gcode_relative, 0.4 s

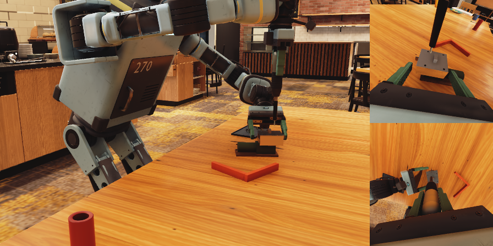R 557 12 260, -1 -1 -100, 52 -85 0, 32. L 535 27 54, 38 -80 -47, -90 -43 1, 92. Base. Camera 853 -1081 369, -48 85 -24, 87 49 -1

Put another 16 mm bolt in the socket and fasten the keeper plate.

T1 G91 G1 X14.2 Y-19.9 Z-12.3 A0.0 B0.0 C0.0 S0.0
T2 G91 G1 X0.4 Y-1.6 Z-0.7 A0.1 B0.1 C0.4 S31.8
